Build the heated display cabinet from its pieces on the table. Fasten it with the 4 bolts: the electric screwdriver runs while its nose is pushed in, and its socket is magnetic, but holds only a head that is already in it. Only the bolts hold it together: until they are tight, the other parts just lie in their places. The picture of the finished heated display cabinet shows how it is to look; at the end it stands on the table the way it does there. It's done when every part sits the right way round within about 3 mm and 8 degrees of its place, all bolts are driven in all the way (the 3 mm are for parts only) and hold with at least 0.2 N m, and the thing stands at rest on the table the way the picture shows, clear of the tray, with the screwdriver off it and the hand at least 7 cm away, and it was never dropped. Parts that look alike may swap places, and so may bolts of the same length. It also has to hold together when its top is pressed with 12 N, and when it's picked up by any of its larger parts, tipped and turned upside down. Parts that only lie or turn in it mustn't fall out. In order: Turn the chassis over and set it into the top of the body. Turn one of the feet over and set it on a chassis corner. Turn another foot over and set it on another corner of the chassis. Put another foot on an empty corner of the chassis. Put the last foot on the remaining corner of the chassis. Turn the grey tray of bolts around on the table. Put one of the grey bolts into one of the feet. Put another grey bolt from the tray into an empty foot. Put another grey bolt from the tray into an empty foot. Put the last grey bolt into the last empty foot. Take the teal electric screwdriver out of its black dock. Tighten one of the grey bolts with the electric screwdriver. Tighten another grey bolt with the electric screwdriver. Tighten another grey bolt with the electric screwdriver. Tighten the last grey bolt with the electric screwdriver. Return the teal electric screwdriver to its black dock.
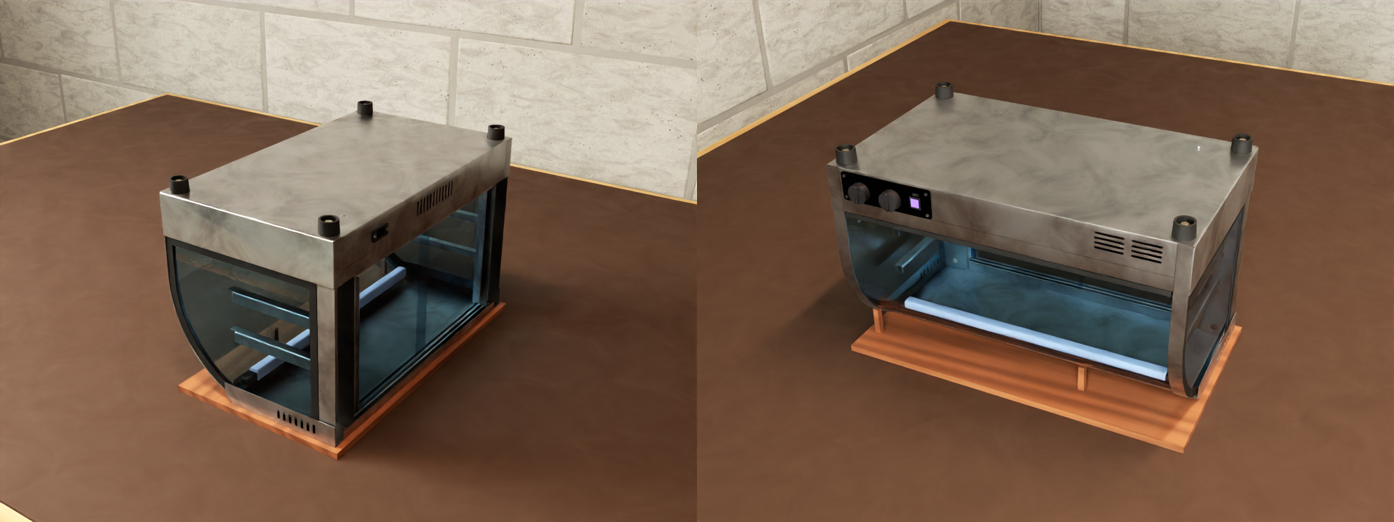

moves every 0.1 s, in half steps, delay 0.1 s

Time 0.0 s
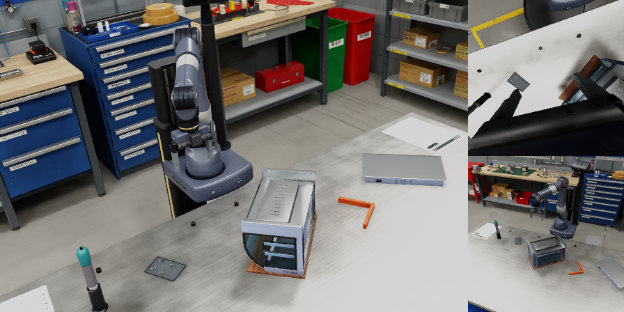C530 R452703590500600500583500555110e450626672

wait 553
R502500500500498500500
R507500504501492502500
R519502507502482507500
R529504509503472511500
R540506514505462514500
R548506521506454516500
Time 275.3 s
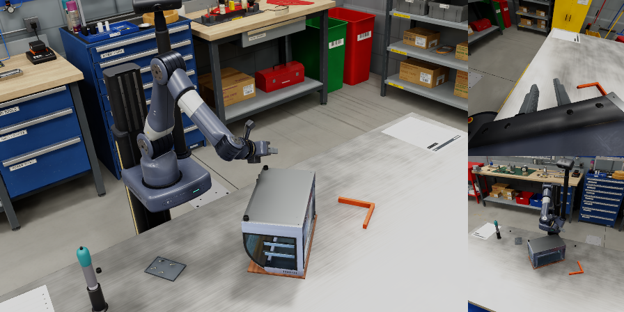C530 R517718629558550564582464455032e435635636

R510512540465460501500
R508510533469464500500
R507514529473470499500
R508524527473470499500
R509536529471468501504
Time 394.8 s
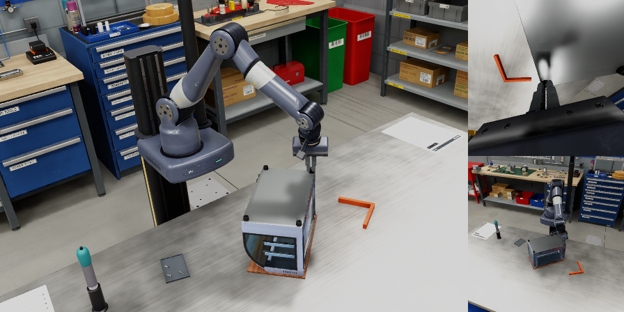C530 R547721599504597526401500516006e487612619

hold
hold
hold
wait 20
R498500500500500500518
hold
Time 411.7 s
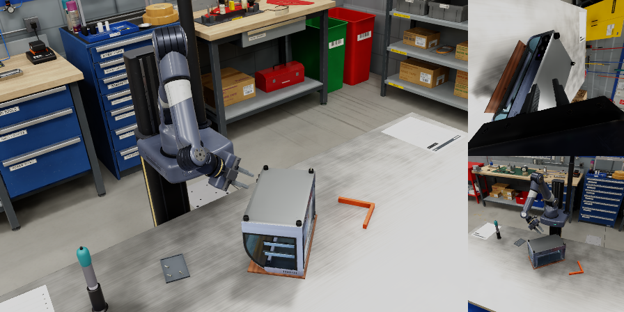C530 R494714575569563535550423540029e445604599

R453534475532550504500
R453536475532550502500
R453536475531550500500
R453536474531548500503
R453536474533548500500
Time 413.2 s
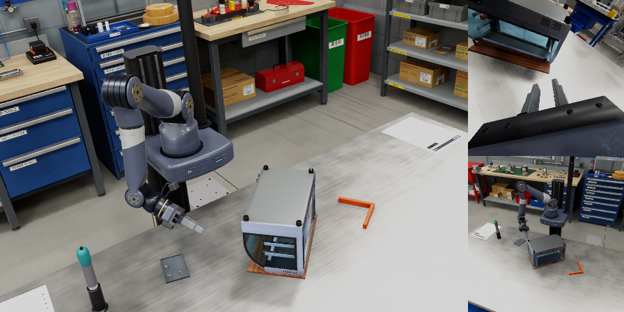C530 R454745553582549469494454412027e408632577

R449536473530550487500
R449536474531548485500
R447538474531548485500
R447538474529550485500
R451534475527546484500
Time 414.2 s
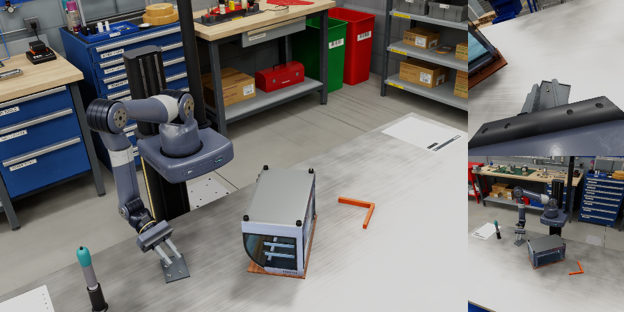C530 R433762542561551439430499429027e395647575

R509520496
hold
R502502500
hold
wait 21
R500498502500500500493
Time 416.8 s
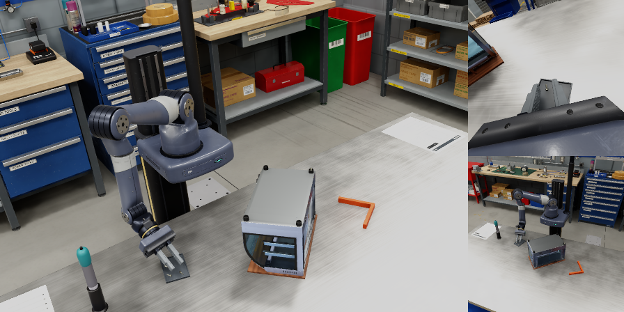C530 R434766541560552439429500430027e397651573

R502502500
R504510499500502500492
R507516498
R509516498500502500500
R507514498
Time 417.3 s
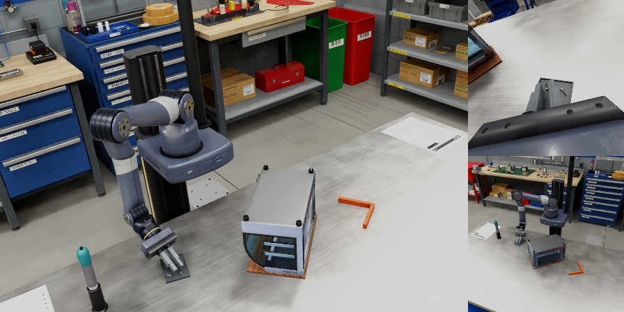C530 R435768540560552439428500430014e397653572

R505512497
R504508499
R502502500500500500503
R502502500
R502502500500500500483
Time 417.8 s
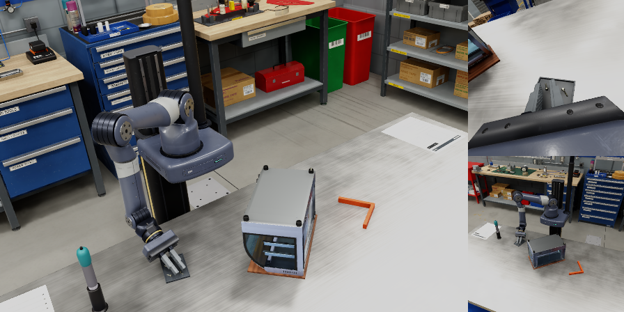C530 R436770540559551438428500431017e398656571

hold
hold
hold
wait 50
R502492500
R502480500
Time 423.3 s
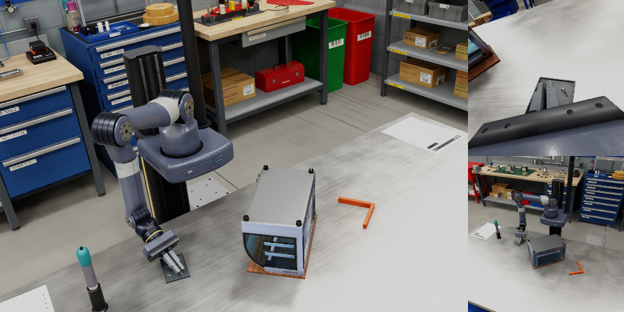C530 R436770540560551438428500431006e398656571

R510466501502494499500
R522456504503484495500
R538448506506470491500
R554444508511456490500
R563440510516448494500
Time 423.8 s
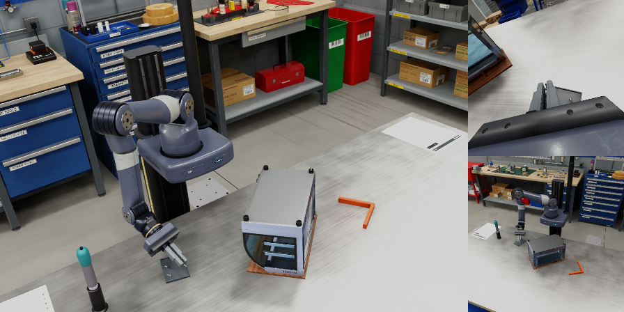C530 R441761540568551447436504423006e401647573

R567434513518446501500
R565432513522446510500
R563434512522446518500
R563432510520448528500
R562432510516454535500
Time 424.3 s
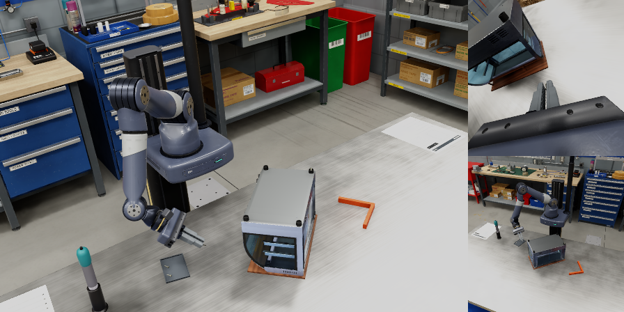C530 R458744543580560495479519404006e417630576

R558432507510462542500
R556432506504466549500
R555432502495472552500
R554432497486480554500
R551440494479488550500
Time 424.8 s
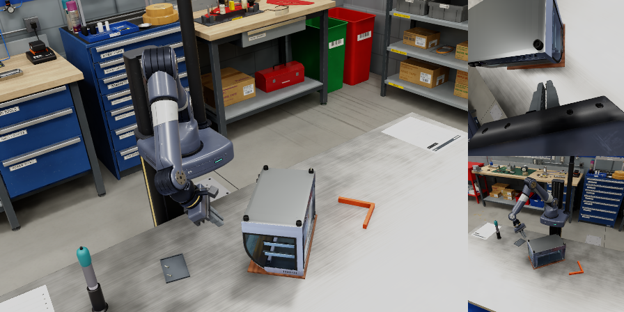C530 R474726544546586523504524403006e440613587

R547446493474492545500
R539460493475496535500
R531472491477498527500
R524490494483500516500
R521506497490500508500
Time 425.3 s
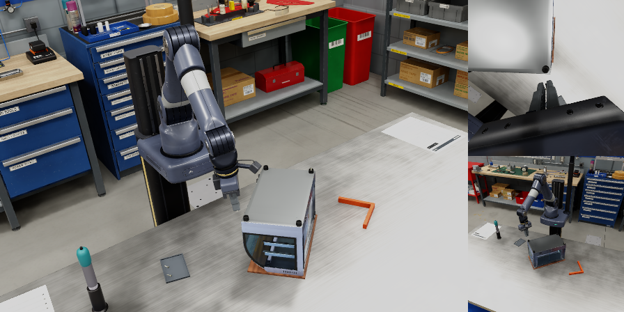C530 R485713541508600505505505400006e454605601

R514518502495500503500
R512522503
R506516501
R502506500
hold
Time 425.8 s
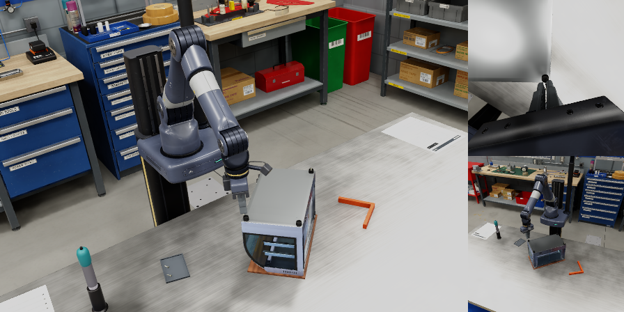C530 R490717541504600500505500400006e458606601

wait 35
R500500502
R502504500
R504506501
R506508501
R504506501
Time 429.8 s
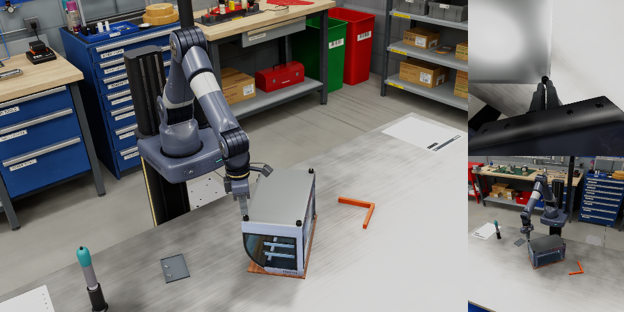C530 R490718541505600500505500400006e458607600

hold
R500498502
hold
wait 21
R500502502
R500504502
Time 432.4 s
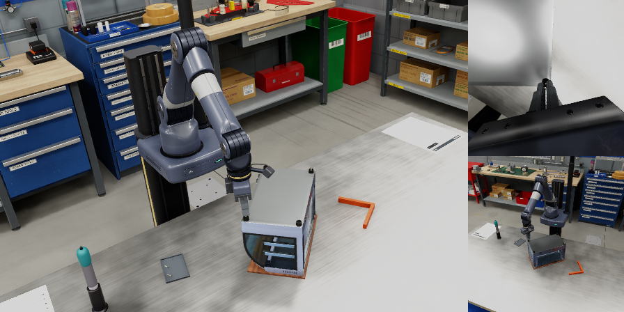C530 R491719541505600500505500400006e459607600

R500506502
R500504502
R498502501
R498502501
R496502501500500502500
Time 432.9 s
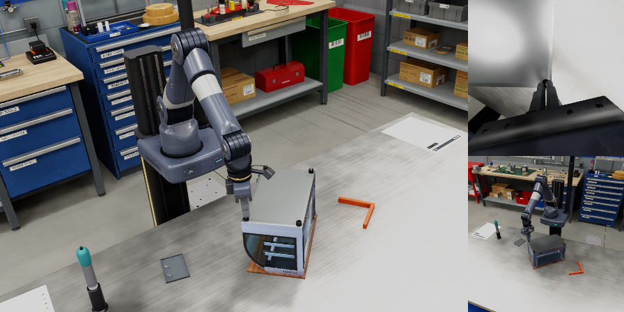C530 R491720541505600500505500400006e459608599

R496500501500500508500
R498502501498500514500
R498502501499500518500
R500500502498500524500
R500502502497500526500
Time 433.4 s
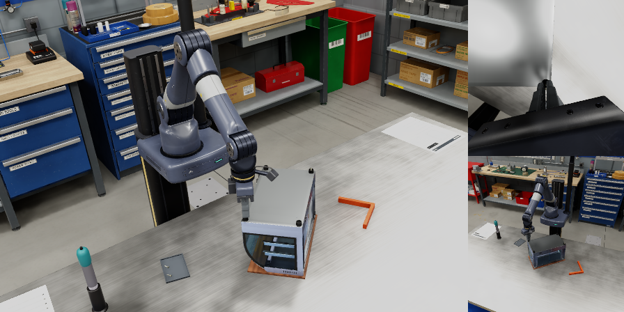C530 R491721541495600500505500400006e462609599

R502502500497500528500
R500502500498500524500
R502500500498500514500
hold
R501498502
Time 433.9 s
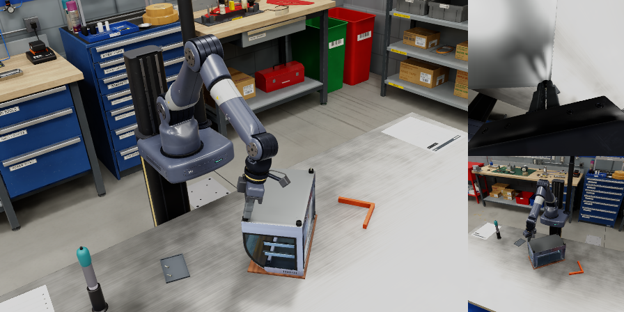C530 R492721541474597498505499400006e469613598

R501498502502500500500
hold
R498500500500500500500
R498500501
hold
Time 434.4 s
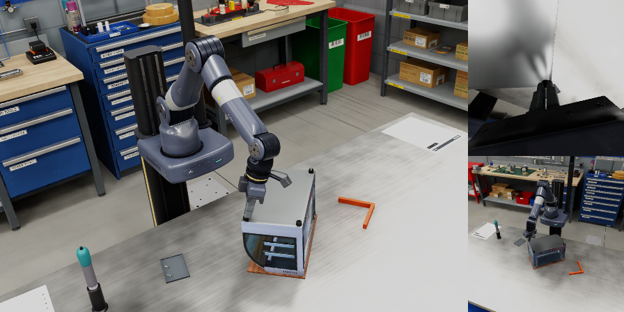C530 R492721541473596499505500400006e470614598

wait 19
R498498501500500500518
hold
hold
hold
hold
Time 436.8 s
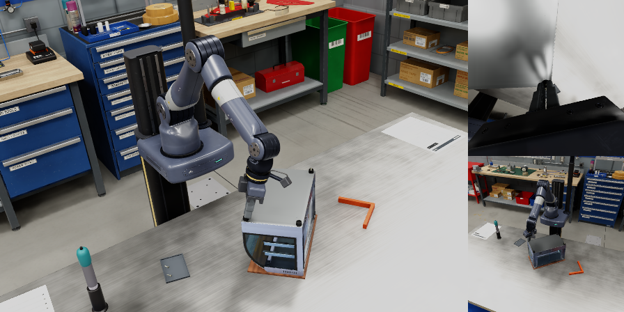C530 R492721541473596499505500400008e470614598

hold
hold
hold
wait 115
R498496501
R498488501
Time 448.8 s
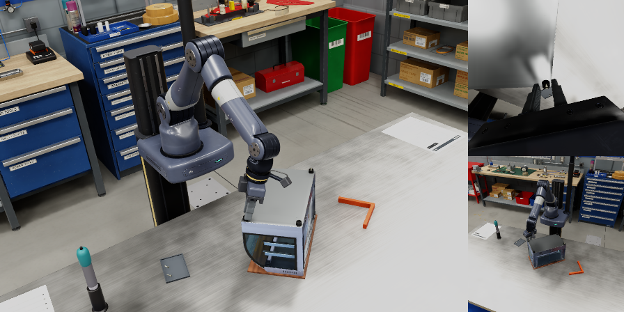C530 R492721541473596499505500400024e470614598

R498478501500498498500
R492476500505492497500
R483478502511484497500
R477486500517476496500
R471490501524470494500
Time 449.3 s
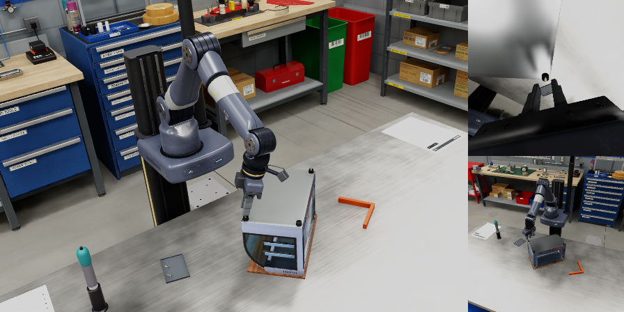C530 R490716541475597502513505401024e467612599

R463492501529464493500
R461490500531460491500
R463494501531462491500
R463500501529464493504
R463510501527464492500
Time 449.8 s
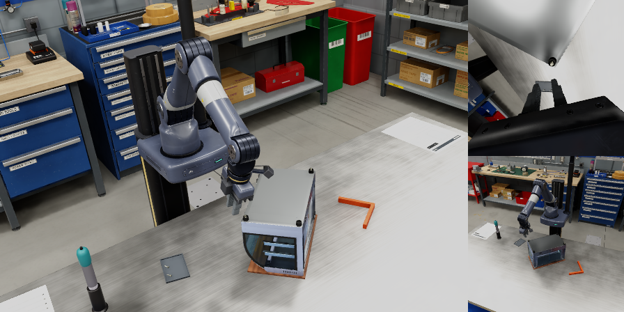C530 R481715541478595520546528416024e462613594

R463518501527464492497
R459530500531462493500
R454538501533458492500
R452544500535454491500
R451544500535454491500
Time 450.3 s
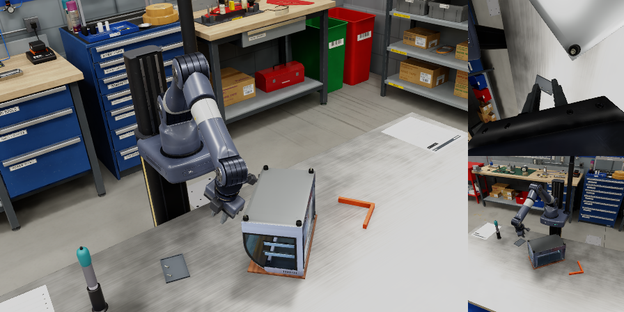C530 R470722541475589538574543449025e459621585

R451544498535454491500
R451544498535454491505
R451548498535454491500
R451550498534454490500
R451548498534452490497
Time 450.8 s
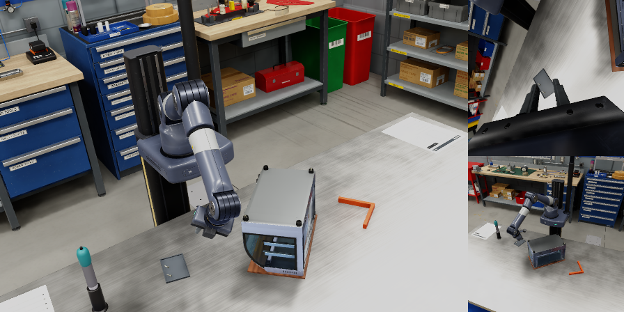C530 R457735540462576553590544501030e458638574

R449548497535452491500
R450548495535454491500
R450548493535454491500
R448548493535454491500
R449550491534454490500
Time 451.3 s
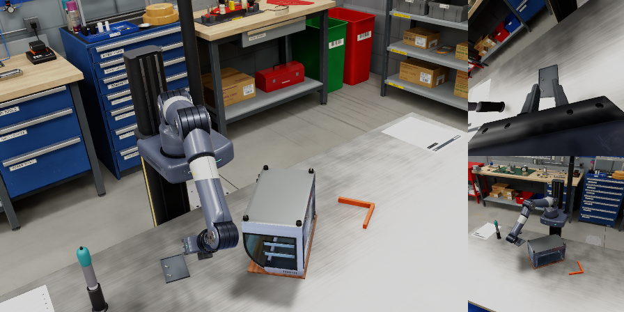C530 R443748539445562556582526551027e458655568

R449548491534454490500
R452546494531456491500
R459546498524466494500
R469542500516478496500
R479532503
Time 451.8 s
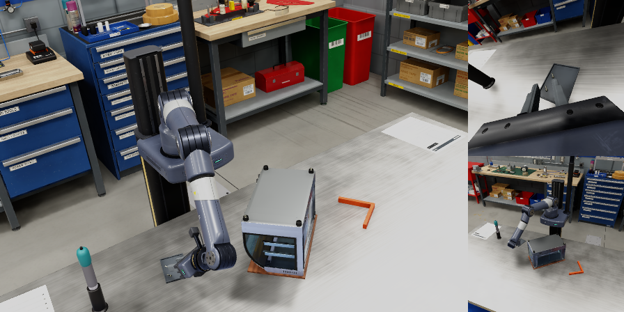C530 R431762537430552549558501581027e457669565

R487524503
R493512502
R498502501
hold
hold
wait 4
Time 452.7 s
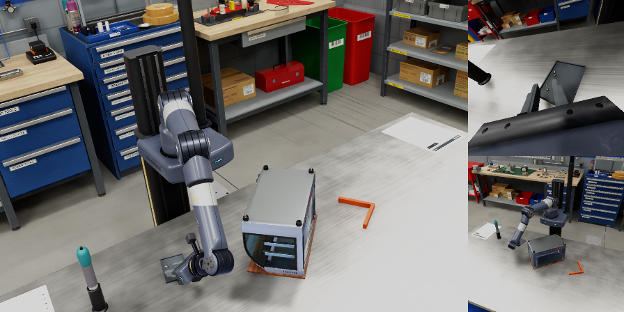C530 R428766538429552548556500583027e456673564

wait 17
R498502501500500500492
R495508503
R493512504500500500486
R493514504
R493516504
R493514502
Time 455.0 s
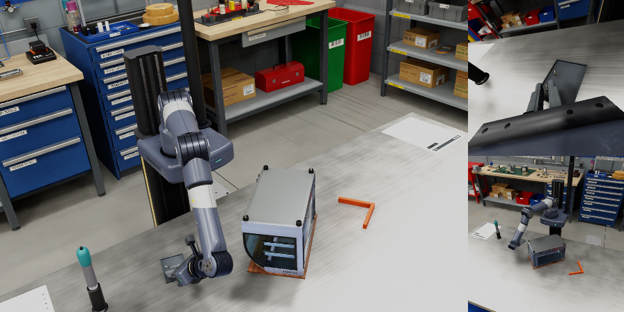C530 R427768538429552548556500583012e455675564

R493510502
hold
hold
R500502502500500500488
hold
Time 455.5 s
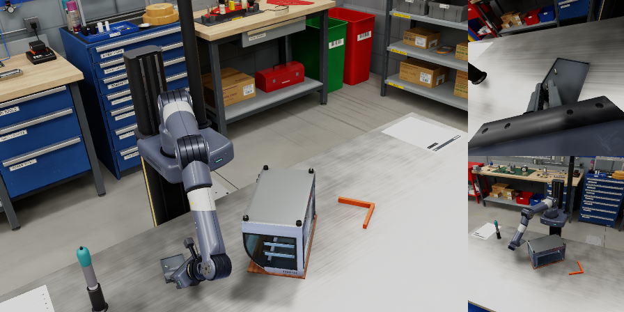C530 R426770538429551548556500583012e455677564

hold
hold
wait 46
R500496502
R500484502
R506468501499500498500
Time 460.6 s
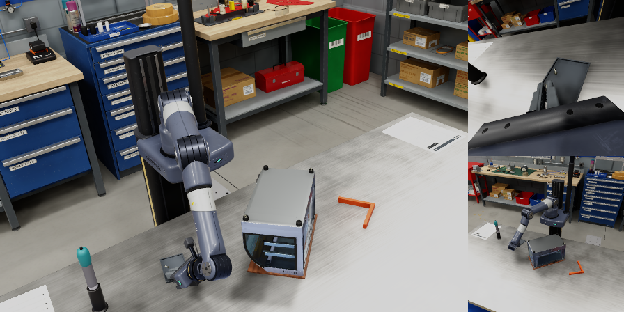C530 R426770538429551548556500583006e455676564

R516454500497500495500
R533442500494502492500
R549434500492502490500
R558430498491502487500
R563430497491502487500
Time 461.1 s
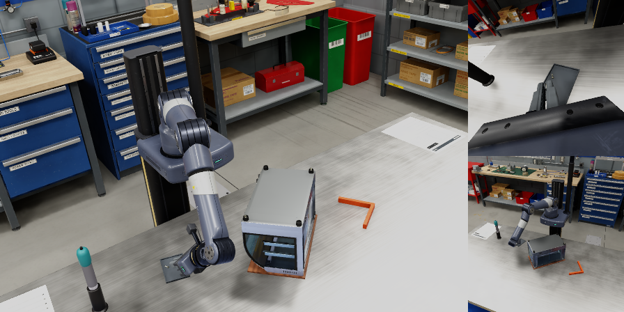C530 R433758538432557546557501582006e457662566

R563428497489504487500
R563428497489504485500
R563428496489502485500
R565428496491502487500
R567432497489502485500
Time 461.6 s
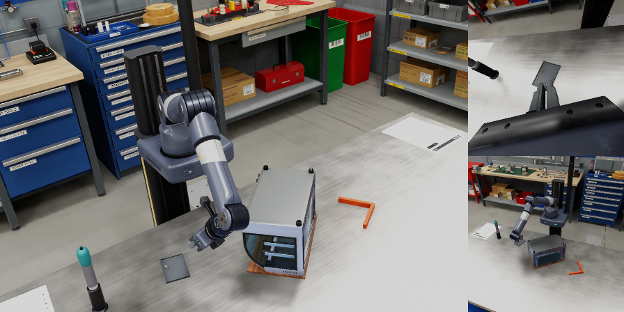C530 R450739536441570541559502581006e462643573

R573438496488502482500
R580444496488504482500
R584446495488504482500
R584450495486504482500
R586454495486504482500
